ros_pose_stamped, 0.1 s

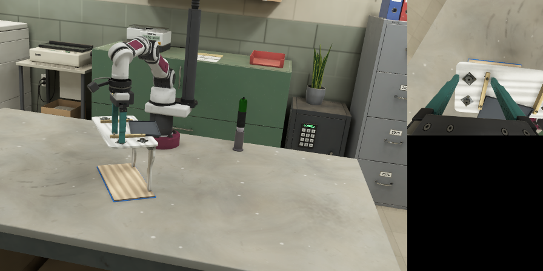R 544 11 212, 0 0 -100, -82 -58 0, 76. Camera 1778 473 669, -94 -15 -32, -19 98 9
pose: {position: {x: 0.5441, y: 0.0114, z: 0.2122}, orientation: {x: 0.888, y: -0.460, z: -0.001, w: 0.002}}
gripper: {position: 0.0763}

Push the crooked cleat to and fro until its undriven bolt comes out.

pose: {position: {x: 0.5432, y: 0.0118, z: 0.2242}, orientation: {x: 0.888, y: -0.460, z: -0.001, w: 0.003}}
